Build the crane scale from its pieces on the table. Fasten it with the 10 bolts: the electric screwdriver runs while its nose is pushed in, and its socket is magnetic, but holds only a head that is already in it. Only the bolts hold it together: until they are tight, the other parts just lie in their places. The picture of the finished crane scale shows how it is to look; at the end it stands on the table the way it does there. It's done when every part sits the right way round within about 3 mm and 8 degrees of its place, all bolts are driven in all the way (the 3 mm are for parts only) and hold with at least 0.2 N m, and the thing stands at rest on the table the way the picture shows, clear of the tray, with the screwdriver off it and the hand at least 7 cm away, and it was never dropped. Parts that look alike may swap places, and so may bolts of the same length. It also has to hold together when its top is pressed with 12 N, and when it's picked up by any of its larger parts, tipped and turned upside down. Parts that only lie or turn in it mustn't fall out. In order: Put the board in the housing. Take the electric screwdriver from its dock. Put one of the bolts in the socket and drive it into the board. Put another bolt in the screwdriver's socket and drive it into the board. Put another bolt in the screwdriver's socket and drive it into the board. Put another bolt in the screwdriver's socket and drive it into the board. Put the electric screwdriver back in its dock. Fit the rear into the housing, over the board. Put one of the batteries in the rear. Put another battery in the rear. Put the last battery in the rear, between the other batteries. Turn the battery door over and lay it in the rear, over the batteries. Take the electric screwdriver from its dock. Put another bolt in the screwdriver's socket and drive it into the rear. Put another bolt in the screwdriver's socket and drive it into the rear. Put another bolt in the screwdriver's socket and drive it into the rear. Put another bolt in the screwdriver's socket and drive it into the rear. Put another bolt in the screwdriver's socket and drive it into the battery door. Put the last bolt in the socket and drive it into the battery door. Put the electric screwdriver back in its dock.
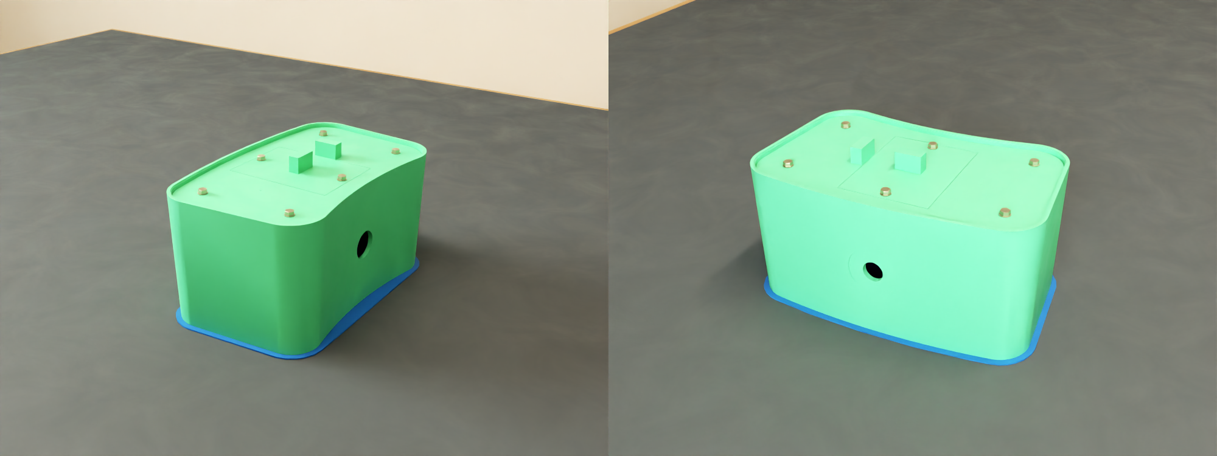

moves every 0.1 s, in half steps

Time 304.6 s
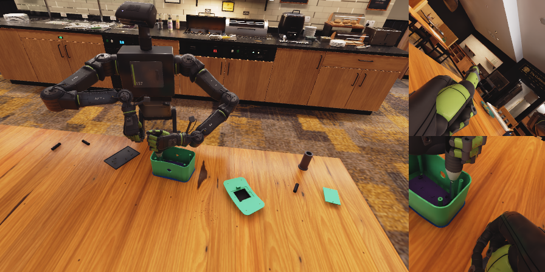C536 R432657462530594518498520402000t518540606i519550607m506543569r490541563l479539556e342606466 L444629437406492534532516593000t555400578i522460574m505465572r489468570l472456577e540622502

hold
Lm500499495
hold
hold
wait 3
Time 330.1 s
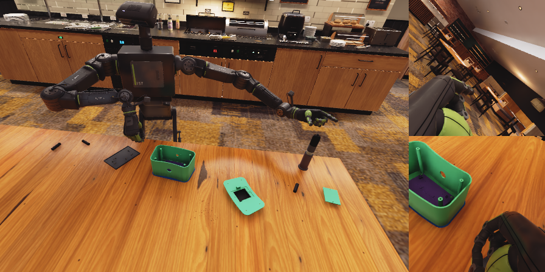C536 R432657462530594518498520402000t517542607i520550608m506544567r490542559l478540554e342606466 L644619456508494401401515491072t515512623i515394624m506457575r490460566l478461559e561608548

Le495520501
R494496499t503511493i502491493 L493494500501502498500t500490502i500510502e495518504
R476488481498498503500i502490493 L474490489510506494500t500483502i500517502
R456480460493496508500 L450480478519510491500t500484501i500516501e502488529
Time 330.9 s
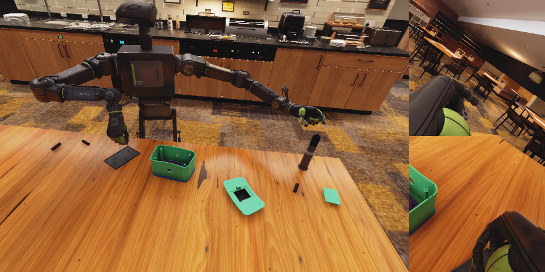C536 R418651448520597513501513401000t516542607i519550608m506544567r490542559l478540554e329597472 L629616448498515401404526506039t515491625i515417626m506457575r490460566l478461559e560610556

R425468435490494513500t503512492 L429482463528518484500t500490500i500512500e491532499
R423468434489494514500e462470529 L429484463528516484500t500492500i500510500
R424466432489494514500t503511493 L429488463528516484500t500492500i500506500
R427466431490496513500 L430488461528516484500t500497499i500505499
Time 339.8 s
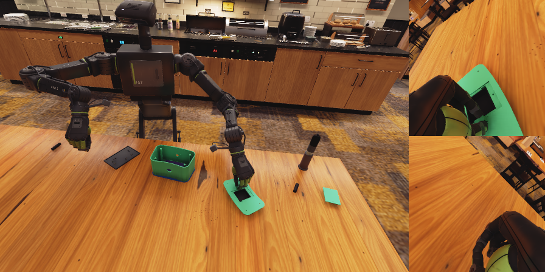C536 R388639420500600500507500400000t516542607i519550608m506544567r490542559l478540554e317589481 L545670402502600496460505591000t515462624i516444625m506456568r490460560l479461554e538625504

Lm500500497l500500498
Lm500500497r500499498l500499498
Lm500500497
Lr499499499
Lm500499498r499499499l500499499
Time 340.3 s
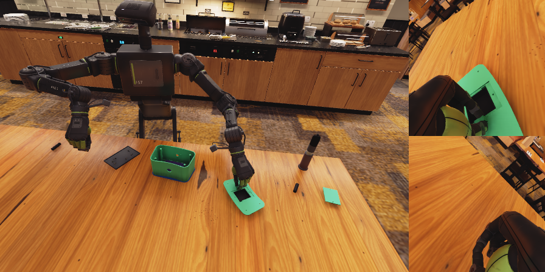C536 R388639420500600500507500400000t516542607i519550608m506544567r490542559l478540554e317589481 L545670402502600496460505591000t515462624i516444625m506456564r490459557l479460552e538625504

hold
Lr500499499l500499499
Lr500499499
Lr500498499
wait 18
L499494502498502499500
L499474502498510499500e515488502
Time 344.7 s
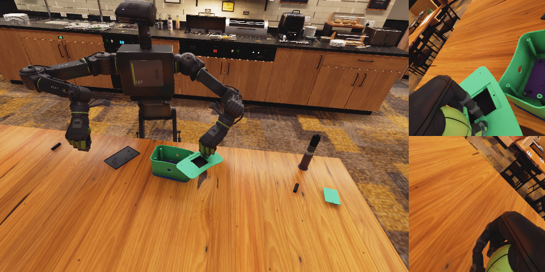C536 R388639420500600500507500400000t516542607i519550608m506544567r490542559l478540554e317589481 L508640419496600496580505560000t515462624i516444625m506455563r490457556l478459551e542616503

L461498519500536500500
L459498518500536500500
L458496519500536500500
L460496520500538500500t501492497
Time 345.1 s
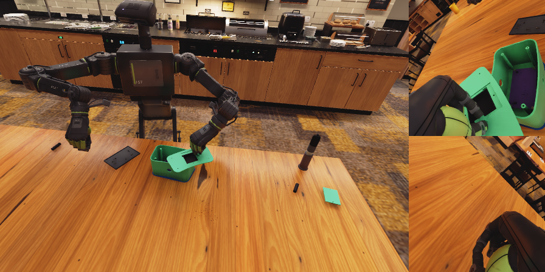C536 R388639420500600500507500400000t516542607i519550608m506544567r490542559l478540554e317589481 L499640423495600497593505536000t516462624i516444625m506455563r490457556l478459551e539616499

L461498519500538500500
L461498519500536500500
L461498519500536500500
L461498519502536501500
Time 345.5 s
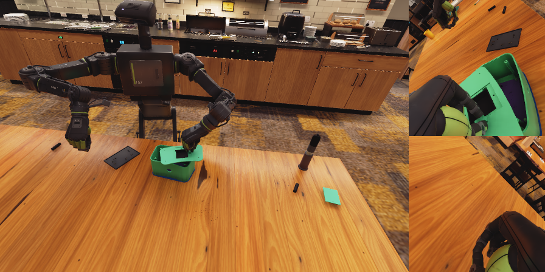C536 R388639420500600500507500400000t516542607i519550608m506544567r490542559l478540554e317589481 L490640427495600499600505508000t516462624i516444625m506455563r490457556l478459551e534616494

L461498519502536501500
L463502520500536500500
L465510519500534500500
L475530515500524500500
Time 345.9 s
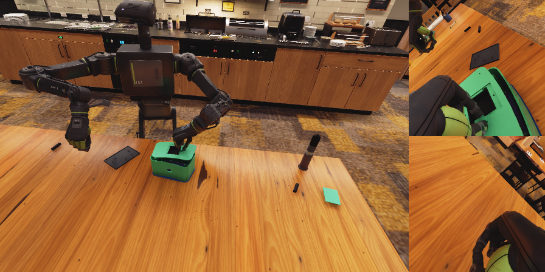C536 R388639420500600500507500400000t516542607i519550608m506544567r490542559l478540554e317589481 L482642430495600501598505480000t516462624i516444625m506455563r490457556l478459551e528616489

L487542511500514500500
L494528506
L499506502499502502500
hold
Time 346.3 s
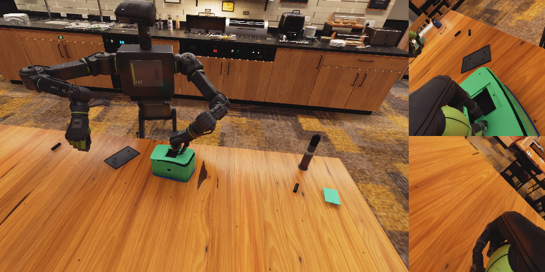C536 R388639420500600500507500400000t516542607i519550608m506544567r490542559l478540554e317589481 L480648431495600501596505474000t516462624i516444625m506455563r490457556l478459551e526619489

hold
hold
hold
hold
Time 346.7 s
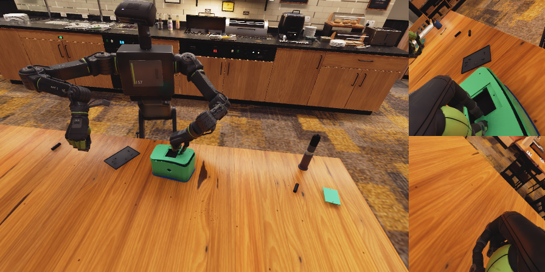C536 R388639420500600500507500400000t516542607i519550608m506544567r490542559l478540554e317589481 L480648431494600501596506474000t516462624i516444625m506455563r490457556l478459551e526619489

hold
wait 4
Lt500493498
hold
hold
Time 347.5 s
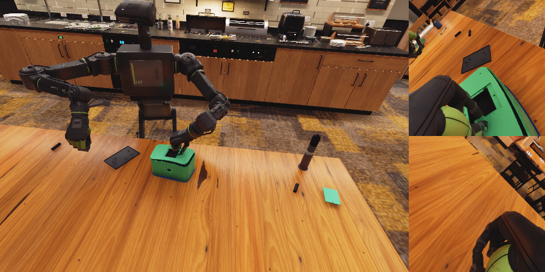C536 R388639420500600500507500400000t516542607i519550608m506544567r490542559l478540554e317589481 L480648431494600501596506474000t515462624i516444625m506455563r490457556l478459551e526619489

Lt501492498
hold
hold
hold
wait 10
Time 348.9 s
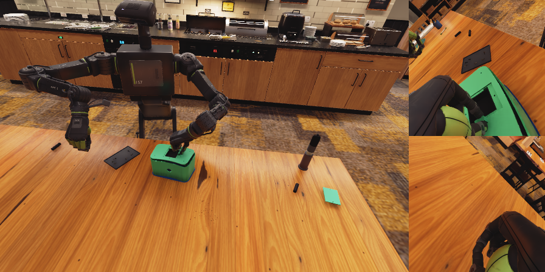C536 R388639420500600500507500400000t516542607i519550608m506544567r490542559l478540554e317589481 L480648431494600501596506474000t515462624i516444625m506455563r490457556l478459551e526619489

L503500502502498504500
L506504501504496509500
L506508501502496508500
L503508502
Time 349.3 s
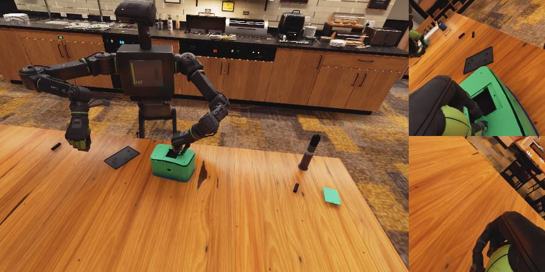C536 R388639420500600500507500400000t516542607i519550608m506544567r490542559l478540554e317589481 L481649431490599503597510476000t515462624i516444625m506455563r490457556l478459551e527620490

L501506503
L501506503
L501506503
L501508503
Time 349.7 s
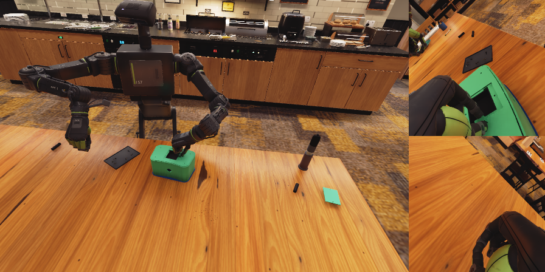C536 R388639420500600500507500400000t516542607i519550608m506544567r490542559l478540554e317589481 L481651431490599502597510476000t515462624i516444625m506455563r490457556l478459551e527621491

L501508503
L502506501
L502498501
hold
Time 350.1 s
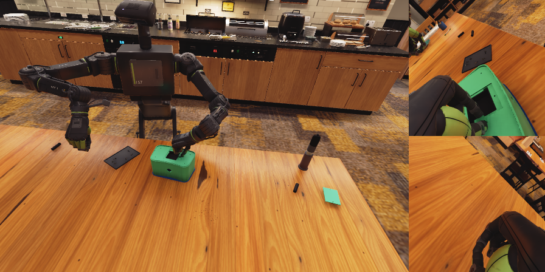C536 R387639420500600500507500400000t516542607i519550608m506544567r490542559l478540554e317589481 L481652432490599503597510476000t515462624i516444625m506455563r490457556l478459551e527621491

Lt502493498
hold
hold
hold
hold
hold
hold
hold
Lt501493498
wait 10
L501498503
L501498505500498500500
L501500505
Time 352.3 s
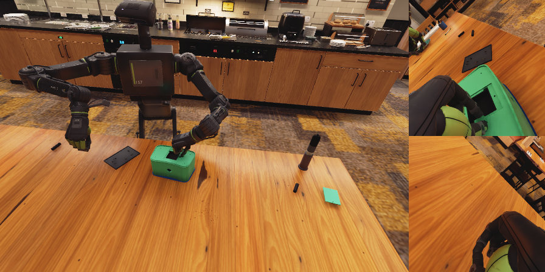C536 R388639420500600500507500400000t516542607i519550608m506544567r490542559l478540554e317589481 L481652432490599502597510477000t515462624i516444625m506455563r490457556l478459551e527621491

L498500503
hold
L497498501
L498498499
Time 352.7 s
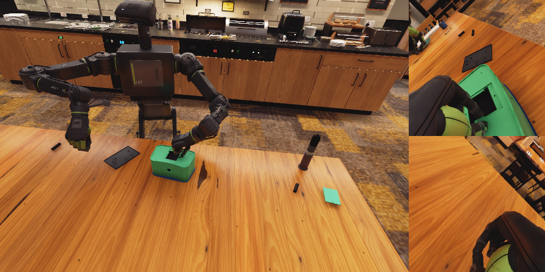C536 R388639420500600500507500400000t516542607i519550608m506544567r490542559l478540554e317589481 L481652432490599503597510477000t515462625i516444625m506455563r490457556l478459551e527622491

L501498498
L503498499
L504500500
L503500502
L504500505
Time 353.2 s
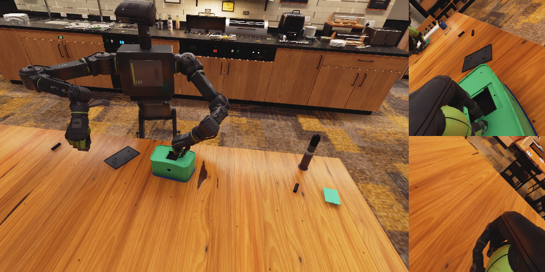C536 R387639420500600500507500400000t517542606i519549607m506544568r490542559l478540554e317589481 L481652432490599503597510477000t516461624i516444625m506455563r490457556l478458551e527622491

Rt503509494i502493494 Lt500493497i501508497
Rt504514491i503488491 L501500503
Rt503513492i502489492m500500499 Lt500494498i501508497
Rl501500499 Lt501494498
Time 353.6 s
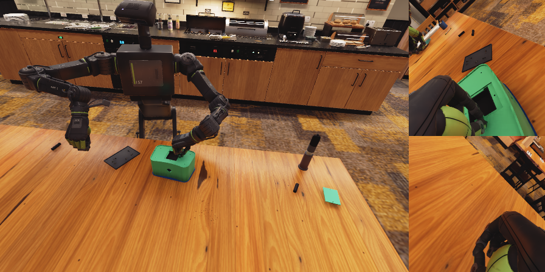C536 R388639420500600500507500400000t514545604i520546605m506544567r490542559l478540554e317589481 L481652432490599502597510477000t515459623i516446624m506455563r490457556l478459551e527622491

Rt503504498i501497498r500500499l501501499 Lt501493498
Rt506496503i499506503m500500502r500499502l501500501 Lt501494498
Rt504495504m500500504r500499504l500499503 Le476524497
Rm500500505r500499505l500499504
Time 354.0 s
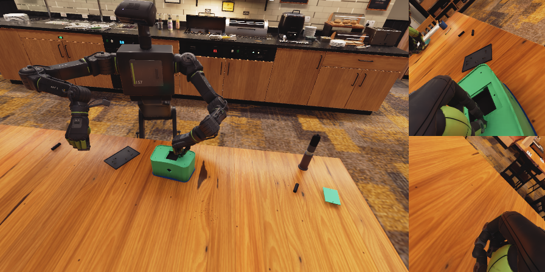C536 R388639420500600500507500400000t513545605i520547606m506544570r490541562l478540556e317589481 L481652432489599502597511477000t515459623i516446624m507455563r490457556l478459551e525624491

Rm500500504r500500504l500499504
Rt505507496i501494496l501500502
Rt505518487i504484487m500500498r500500498l501501498
Rt504517489i503485489m500500497l501500497
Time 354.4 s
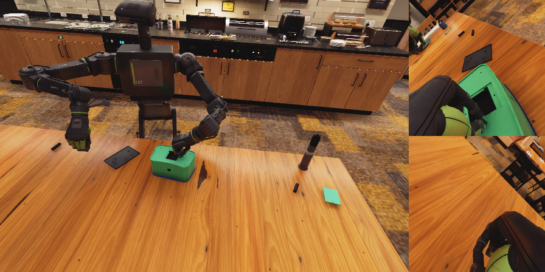C536 R387639420500600500507500400000t516543606i519550607m506544571r490541564l479540557e317589481 L481652432490599502597510477000t515458623i516446624m506455563r490457556l478458551e524625491

Rt503513492i502488492m500500497l500500498
Rt503510494i502491494m500500497r500500497l500500498
Rt502505497i501496497r499501498
Rt501504498i500497498m500499500r499501499l500501500
Rt502505497i501496497m500500501r500500501l500500501
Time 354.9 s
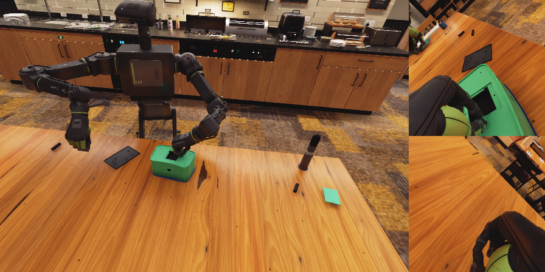C536 R387639420500600500507500400000t517544607i520550608m506544568r490541561l479540555e317589481 L481652432490599502597510477000t515458623i516446624m506455563r490457556l478458551e524625491

Rt502506496i501494496r500500501
Rt502507496
Rt502509494i501492494
Rt501508494i499493495r500500499
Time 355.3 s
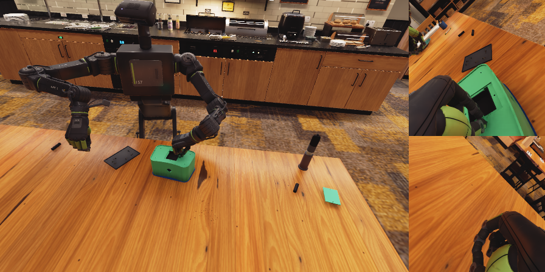C536 R387639420500600500507500400000t516544606i520550608m506544569r490541562l479540556e317589481 L481652432490599502597510477000t515458623i516446624m506455563r490457556l478458551e524625491

Rt501506496i499494496 Lt500497499i500503499
Rt503507496 Lt500499500i500501500
Ri501493496 Lt500502500i500498500
Ri502494496 Lt500504500i499496500
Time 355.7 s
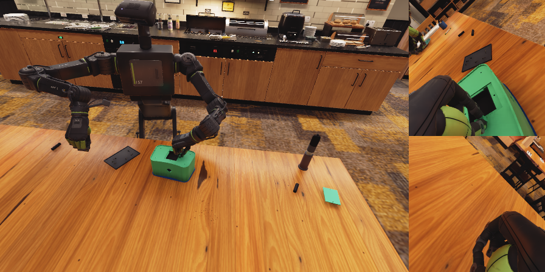C536 R388639420500600500507500400000t516544607i520550608m506544569r490541561l479540556e317589481 L481652432490599503597510477000t515459623i516445625m506455563r490457556l478458551e524625491

Rt502505497i500495497 Lt500510500i499491500m500501503r500501502l500501502
Rt501502499i498499499m500500501r500500501 Lt500513501i499490501m500501506r500502506l500501504
Rt501502498i497499499m500500502r500500502l500500501 Lt500514501i499494500m500502507r500503507l500501504
Rt503504497i501496497 Lt500512501i500497500m500500504r500502506l500501505
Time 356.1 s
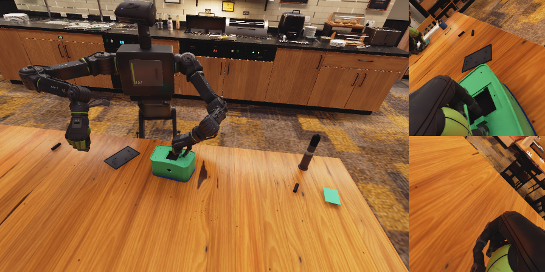C536 R387639420500600500507500400000t515543606i519551608m506544570r490541562l479540556e317589481 L481652432490599502597510477009t515470623i515435625m506457569r490460562l478460555e524625491

Rt503506496i501494496m500500501 Lt500510501m500500502r500501504l500501504
Rt504510494i502491494m500500499r500500499l500500499 Lm500500502r500500503l500501504
Rm500500498 Lm500501503
Rt504509494m500500498r500500498 Lt499504502m500500502
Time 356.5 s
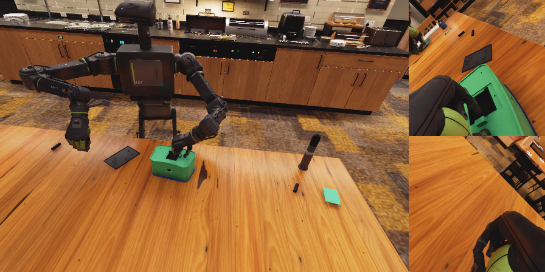C536 R387639420500600500507500400000t515543606i519551608m506544569r490541562l478540556e317589481 L481652432490599502597510477013t515474624i515435625m506457572r490460566l478461559e524625491

Rt503506496i501495496 Lm500500502
L502496501t499503502m500499502
Ri501494496r500500501 L502484501t499503501
Rt504509494i502491494r500501500 L501470503t499501500
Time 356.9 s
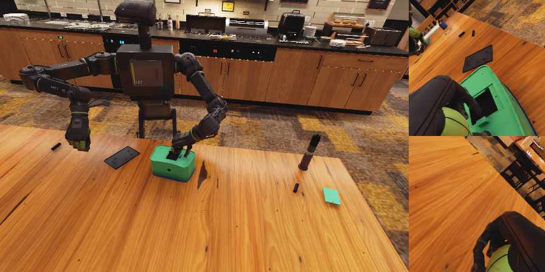C536 R388639420500600500507500400000t515543606i519551608m506544569r490541561l478540555e317589481 L481650432490599503597510477016t515477625i515435625m506457574r490460566l478461559e524624491

Rt504510494 L501462503t500496499
Rt504509494i502492494 L501468503t500495499e507482492
Rt503507496i501494496 L501484503
L501494503
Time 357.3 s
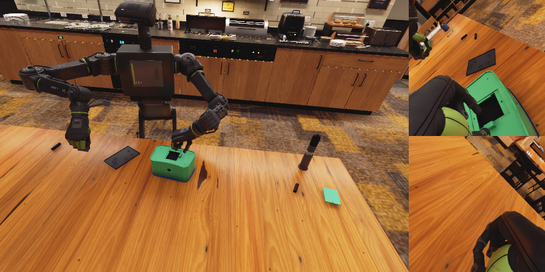C536 R388639420500600500507500400000t515543606i519551608m506544569r490542561l478540555e317589481 L481645432490599502597510477012t515473625i515435625m506456574r490460566l478461559e525621490

hold
Rr500499500
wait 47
L501494503
L501480503
